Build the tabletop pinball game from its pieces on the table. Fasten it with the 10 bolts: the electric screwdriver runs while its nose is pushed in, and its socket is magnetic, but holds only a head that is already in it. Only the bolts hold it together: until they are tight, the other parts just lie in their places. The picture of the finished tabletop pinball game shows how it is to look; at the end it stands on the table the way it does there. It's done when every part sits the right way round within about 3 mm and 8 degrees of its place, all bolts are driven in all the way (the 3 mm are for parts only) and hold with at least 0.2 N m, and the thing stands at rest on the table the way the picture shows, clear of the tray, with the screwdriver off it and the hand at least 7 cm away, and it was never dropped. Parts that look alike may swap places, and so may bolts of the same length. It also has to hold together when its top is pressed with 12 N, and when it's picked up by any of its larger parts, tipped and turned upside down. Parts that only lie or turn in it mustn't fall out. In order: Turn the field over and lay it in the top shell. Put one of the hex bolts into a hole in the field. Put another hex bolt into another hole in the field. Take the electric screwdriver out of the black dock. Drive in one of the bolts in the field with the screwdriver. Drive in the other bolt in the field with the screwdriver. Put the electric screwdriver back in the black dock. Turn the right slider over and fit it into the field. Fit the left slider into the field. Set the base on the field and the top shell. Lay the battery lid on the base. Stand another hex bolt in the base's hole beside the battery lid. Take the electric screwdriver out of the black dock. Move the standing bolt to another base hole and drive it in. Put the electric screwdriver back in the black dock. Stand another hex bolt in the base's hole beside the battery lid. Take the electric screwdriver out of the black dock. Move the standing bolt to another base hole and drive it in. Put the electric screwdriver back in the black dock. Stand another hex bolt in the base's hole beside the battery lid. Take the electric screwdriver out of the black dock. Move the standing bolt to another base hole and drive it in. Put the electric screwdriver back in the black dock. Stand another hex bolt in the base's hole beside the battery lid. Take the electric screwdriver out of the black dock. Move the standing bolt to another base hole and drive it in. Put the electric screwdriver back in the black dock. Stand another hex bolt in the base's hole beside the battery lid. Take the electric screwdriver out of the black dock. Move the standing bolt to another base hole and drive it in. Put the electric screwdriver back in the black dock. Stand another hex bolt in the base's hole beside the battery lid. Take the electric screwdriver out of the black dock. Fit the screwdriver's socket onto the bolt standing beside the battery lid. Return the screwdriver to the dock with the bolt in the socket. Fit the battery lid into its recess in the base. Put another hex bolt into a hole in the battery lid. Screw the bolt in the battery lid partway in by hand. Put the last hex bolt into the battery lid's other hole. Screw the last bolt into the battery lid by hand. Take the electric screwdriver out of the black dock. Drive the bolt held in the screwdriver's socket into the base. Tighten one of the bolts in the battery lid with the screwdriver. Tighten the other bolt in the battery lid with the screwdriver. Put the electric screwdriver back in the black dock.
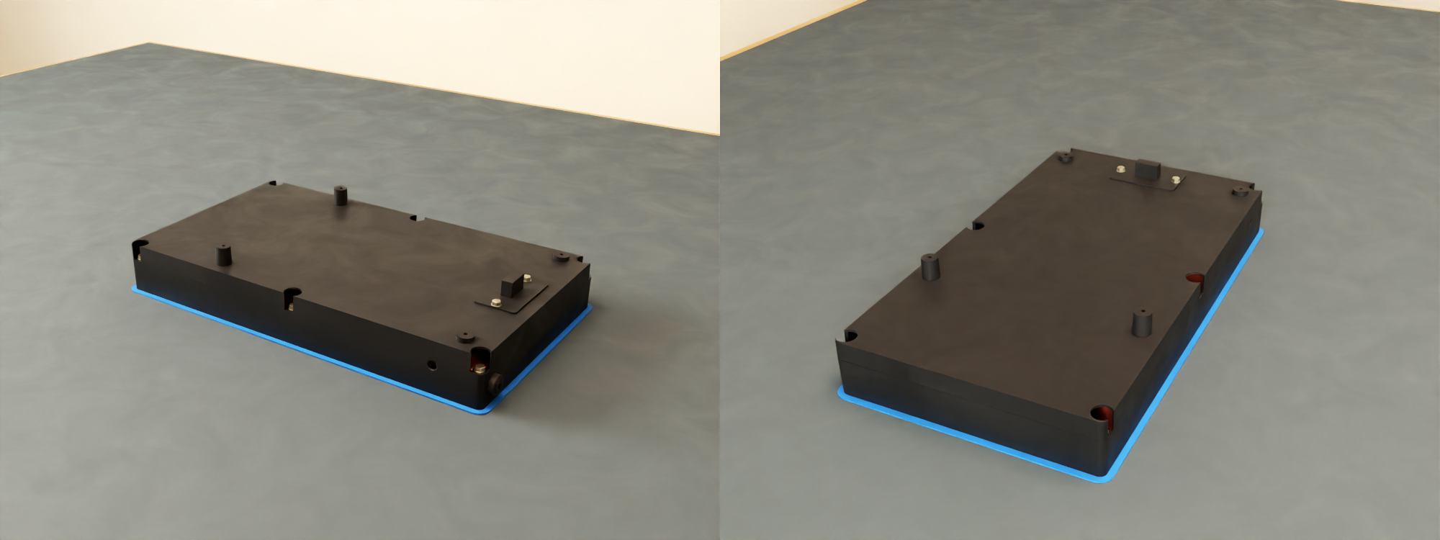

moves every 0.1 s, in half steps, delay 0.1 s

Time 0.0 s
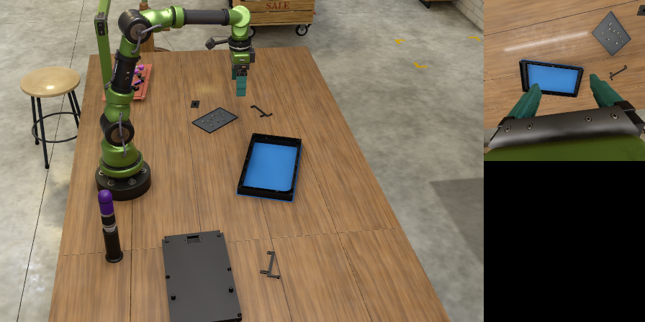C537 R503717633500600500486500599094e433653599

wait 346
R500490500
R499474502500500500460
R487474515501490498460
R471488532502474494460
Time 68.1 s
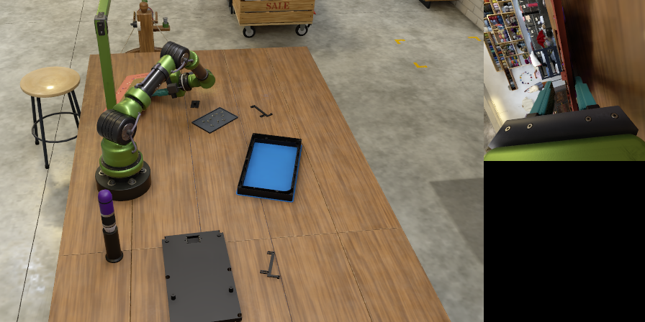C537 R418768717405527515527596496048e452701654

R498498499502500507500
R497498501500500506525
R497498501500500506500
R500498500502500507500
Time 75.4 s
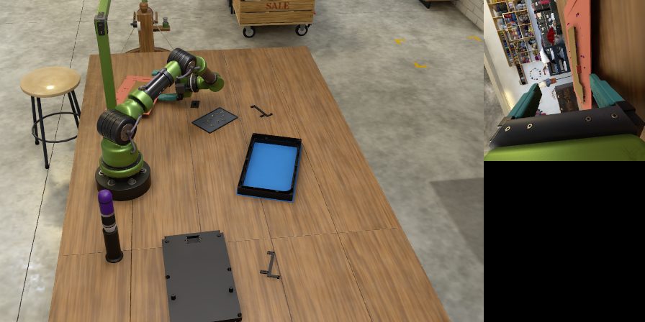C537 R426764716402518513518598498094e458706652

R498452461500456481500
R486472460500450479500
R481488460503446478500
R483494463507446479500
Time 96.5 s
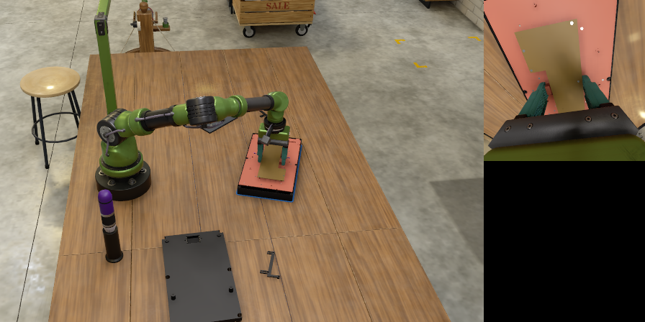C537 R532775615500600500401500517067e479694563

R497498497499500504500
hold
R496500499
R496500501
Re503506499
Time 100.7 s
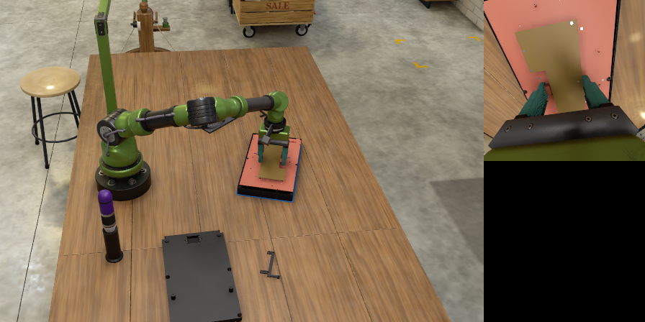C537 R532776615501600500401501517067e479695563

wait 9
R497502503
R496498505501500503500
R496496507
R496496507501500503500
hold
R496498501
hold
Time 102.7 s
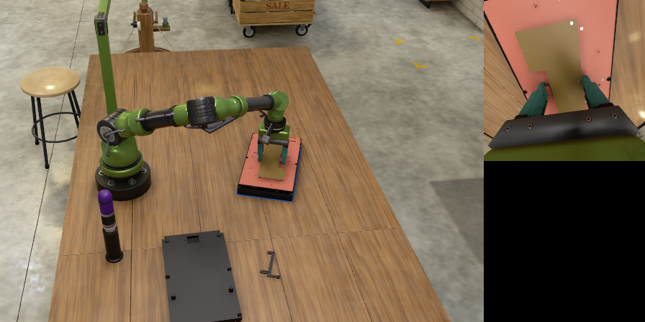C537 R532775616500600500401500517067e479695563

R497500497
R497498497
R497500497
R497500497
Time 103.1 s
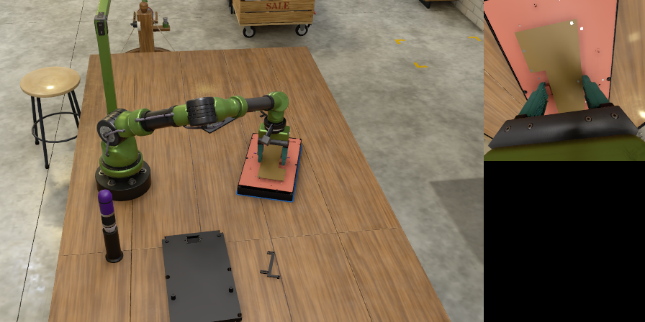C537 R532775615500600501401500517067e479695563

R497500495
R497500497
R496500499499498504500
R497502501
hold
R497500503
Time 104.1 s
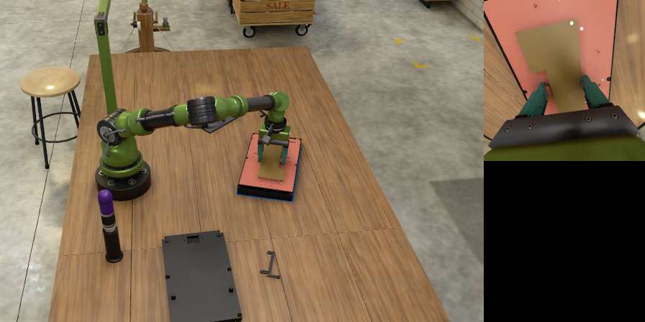C537 R532775615499600500401499517067e479695563

R501500504502500501500
R503500503501502498500
R507502504
R508502502501502496500
R506502502501500496500
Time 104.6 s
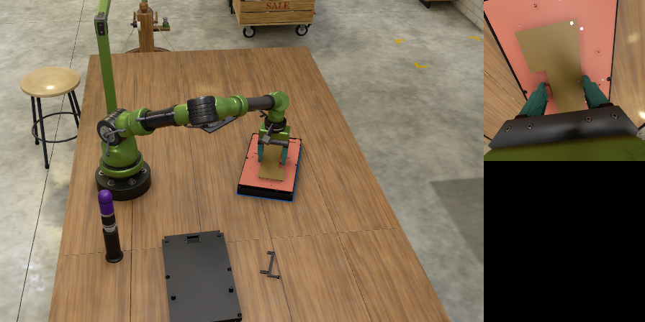C537 R532775615499600499402500517067e479695564

R506500500501498498500
R507500498501496498500
R505500497
R505500497501496496500
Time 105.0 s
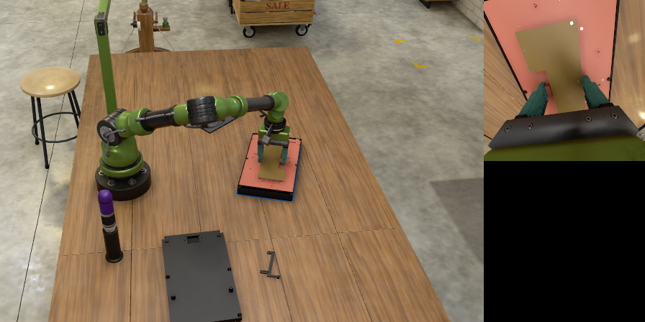C537 R532776615500600500401500517067e479695563

hold
R506500500499498497500
R506500502499500497500
R506500502499502496500
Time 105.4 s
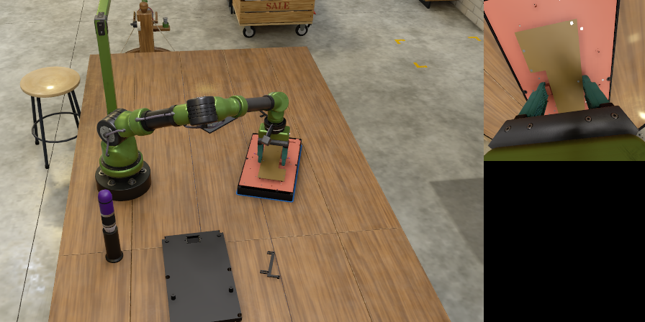C537 R532776615500600500401500517067e479695563

R505500504501504496500
Re501506496
R506500502499502496500
R506500500501500496500
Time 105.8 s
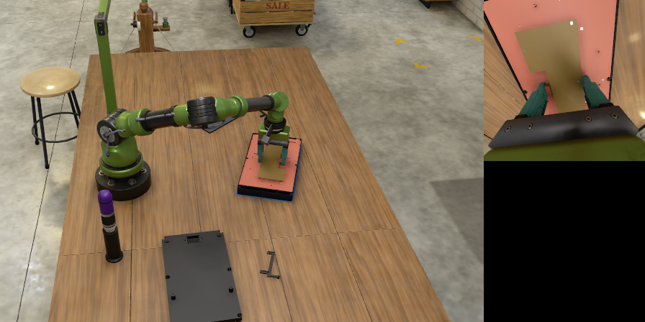C537 R532776615500600500402500518067e479695563

R504502499501500498500
R503504499501498498500
hold
R500504500
hold
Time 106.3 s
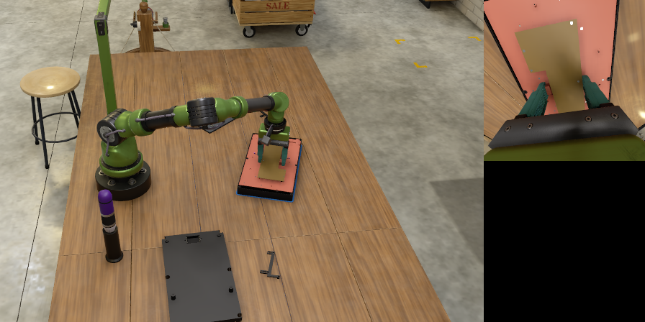C537 R532776615499600500402499517067e479695563

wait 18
R500502500
R500500500500500500500
R501498503
R503496503
R506496502501502498500
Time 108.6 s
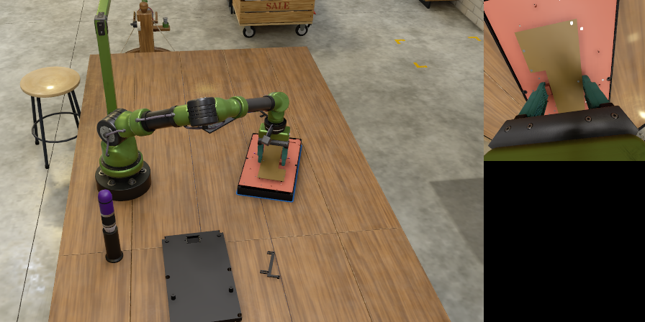C537 R532776615499600500402499517067e479695563

R506498502
R506498500501500496500
R506498500499498496500
R507498498
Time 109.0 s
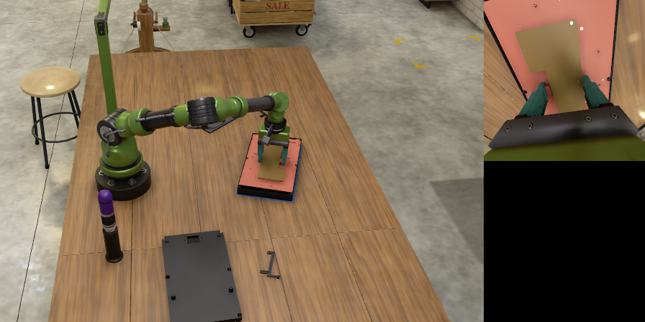C537 R532776615499600500402500517067e479695563

R507498498501496496500
R506498496501494496500
hold
R507498498499498496500
R506498500
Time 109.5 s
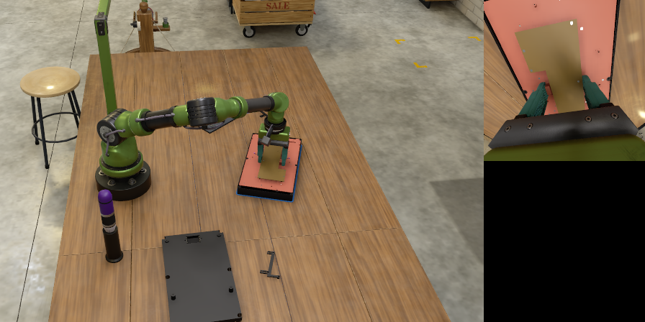C537 R532776615500600501401500517067e479695563

R506498500497502497500
R506498502
R505498504501504496500
hold
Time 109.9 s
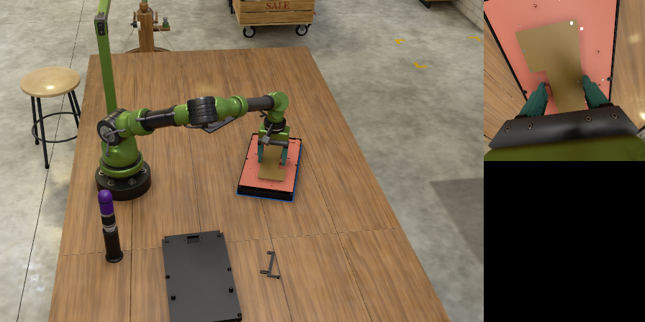C537 R532776615500600499401500517067e479695563

R506498502501502496500
R504498499501500498500
R503500499
R502500501502500501500
hold
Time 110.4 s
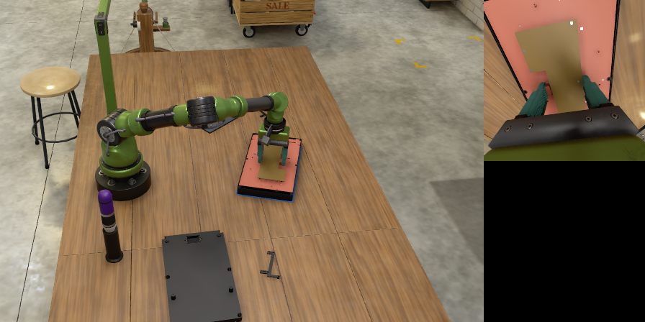C537 R532776615500600500401500517067e479695563

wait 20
R500500500
R499504502
R499506502
R501506503499500497500
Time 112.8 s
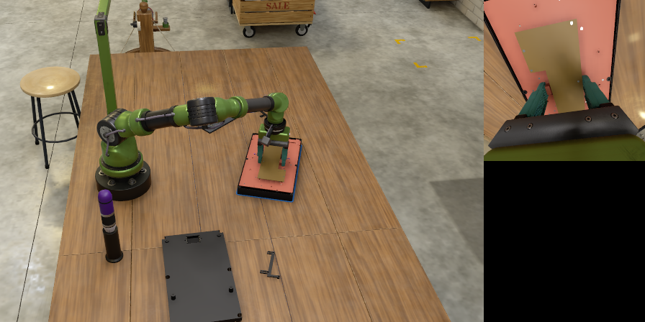C537 R532776615500600500401500517067e479695563

hold
R500502500502500501500
R500502500501500503500
hold
R499502502502500501500
R499500502
R500496500
hold
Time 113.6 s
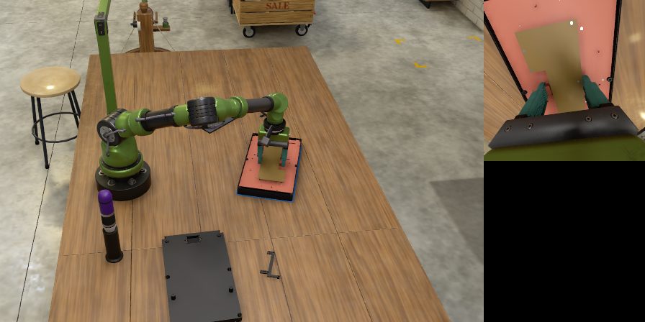C537 R532777615500600499401501517067e479695563

hold
hold
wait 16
R500500500500500500514
hold
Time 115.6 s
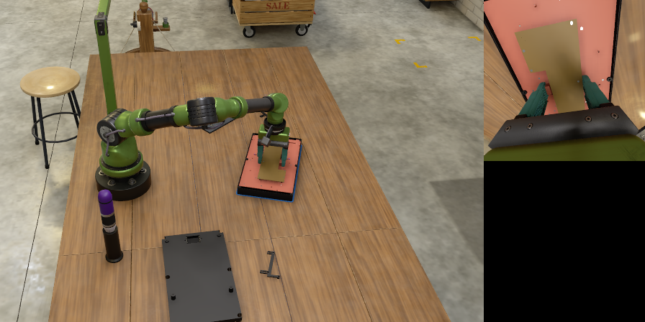C537 R532777615500600500401500517067e479695563

hold
hold
R500500500
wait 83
R500488500
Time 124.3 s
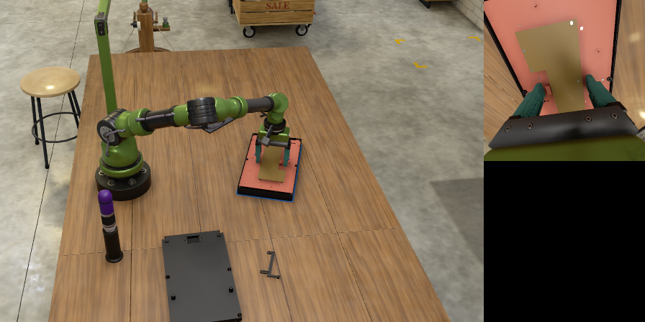C537 R532777615500600500401500517081e479695563

R499472502500500500460e496492499
R493460515500506500460
R483454532500516500460
R469456557500530500500
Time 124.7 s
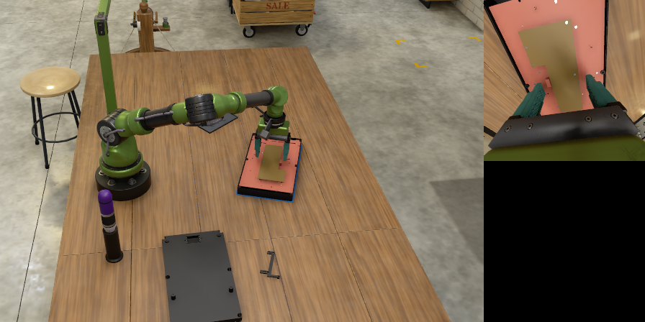C537 R531770617500600500402500521081e478693563

R456466578500540500500
R449478591500544500460e505484544
R447486592500546500460
R447492592500548500473
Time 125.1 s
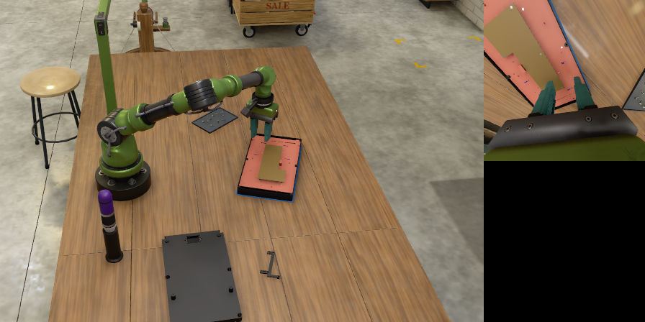C537 R521763635501600500413501549031e478687571

R449496593500550500500e511500556
R448500595502550501500
R448500597502548501500
R446500594500548500500
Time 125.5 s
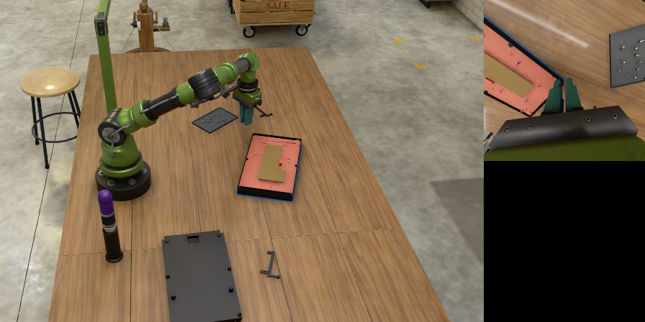C537 R509763655501600500437501577011e480686583

R447502592500548500500e504508571
R451506585502544501500
R459510575502538501500
R465512562500532500500
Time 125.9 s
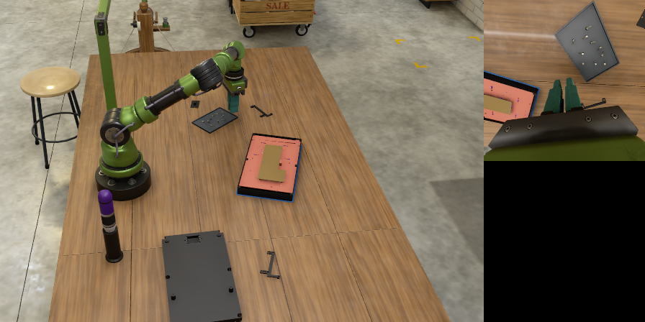C537 R498763674500600500466500594011e480687599

R471510550500526500500
R479508537502520501500e501514530
R488508525502514501500
R493504515
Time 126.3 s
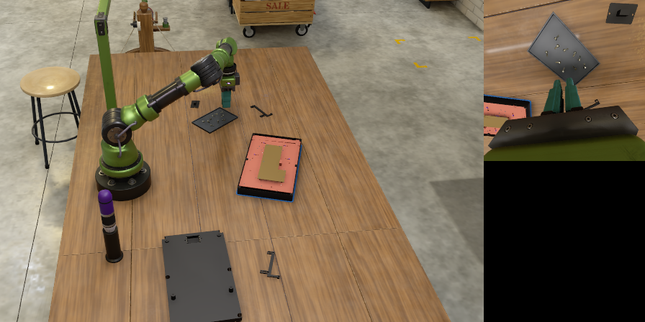C537 R492766685500600500484500599011e480690609

R499502504500502500500
R500500500
hold
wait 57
R503502497499504508500
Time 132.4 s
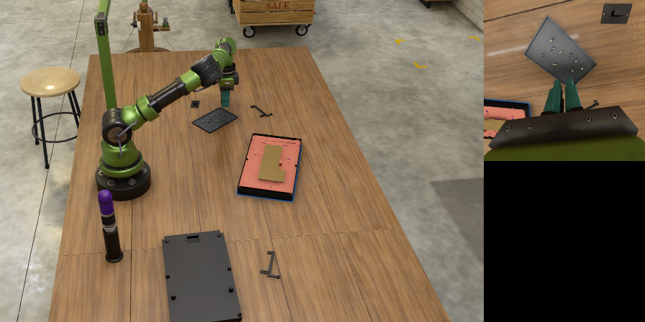C537 R492766686500600500486500599011e480690611

R504504493499508516500
R508504490498512525500
R508506488498516533500
R511508487498520539500
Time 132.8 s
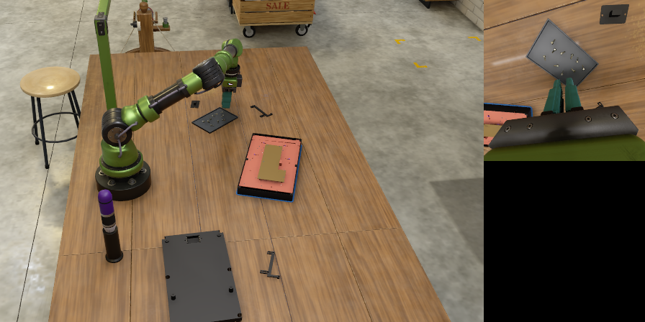C537 R493767684488599499491500600011e481693611

R513508487500524544500
R514506488504524547500e525558495
R516504488505524548500
R514502490507524549500
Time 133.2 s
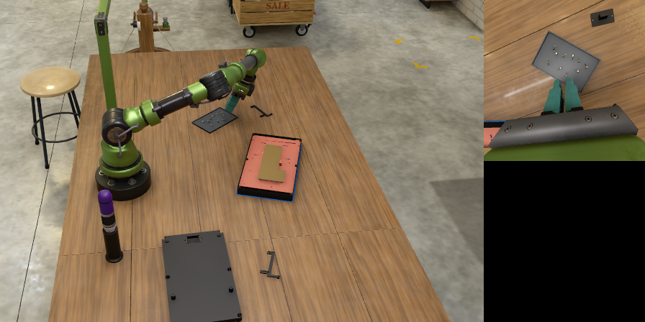C537 R495768682457590504508500600011e486704610

R514502490508524547500
R516502490510524545500
R518500491513524544500
R517502493513520538500
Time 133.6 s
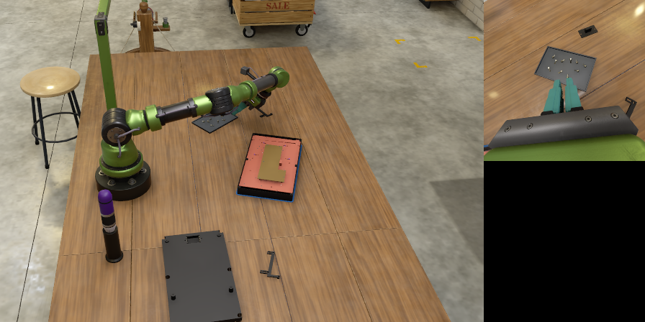C537 R499768679430569520527500596011e489716610

R515506494511516531500
R509516497508512521500
R507526498506508513500
R503526499
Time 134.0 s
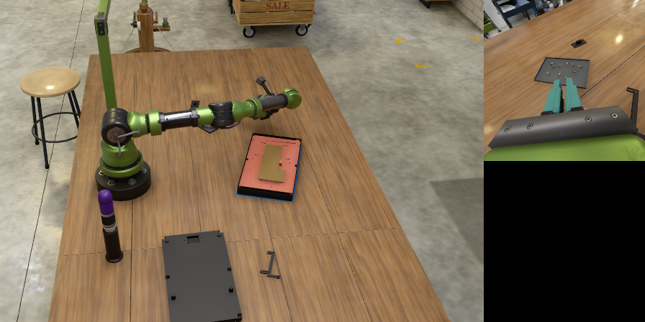C537 R502770678419548534539500592011e490727609

R500520500499500502500
R500510500
hold
hold
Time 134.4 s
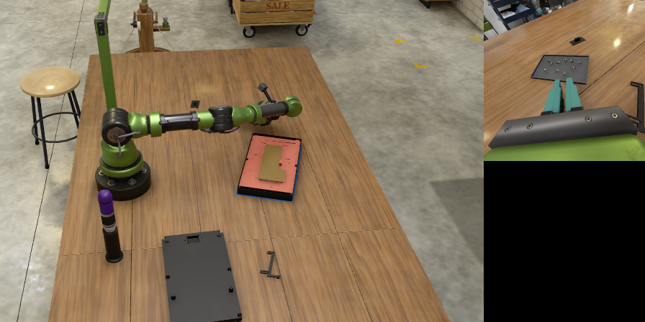C537 R502774678418545536540500592011e490730610

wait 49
R500500500500500500503
R490502505
R478504510500498500500e504502482
R468504515
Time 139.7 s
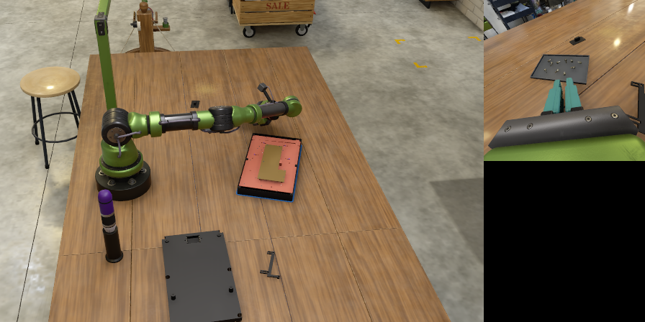C537 R501774678418545536540500592011e490730609

R462506519500496500500
R462508519
R463510517500498500500
R471514512500498500500
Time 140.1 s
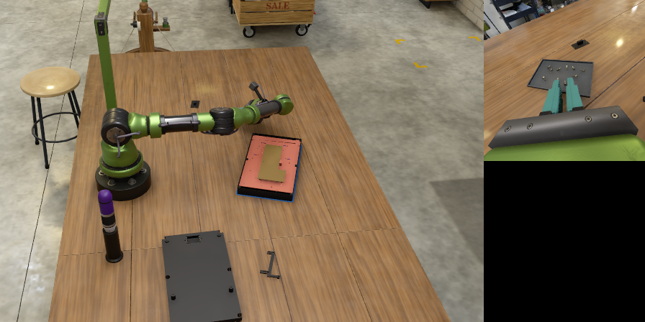C537 R493776682418545534538500593014e491730606

R481514506
R489512503
R493508502
R496508501
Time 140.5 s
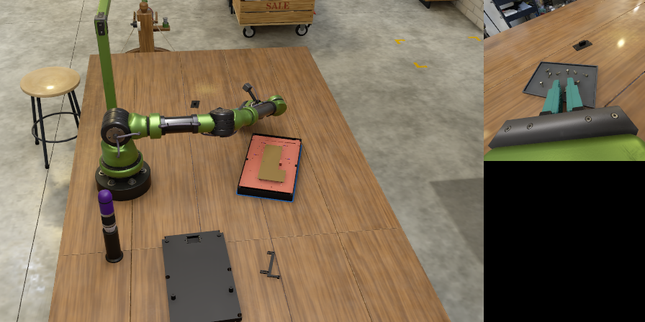C537 R489778684417545533537500593014e491731605

hold
hold
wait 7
R503506499
hold
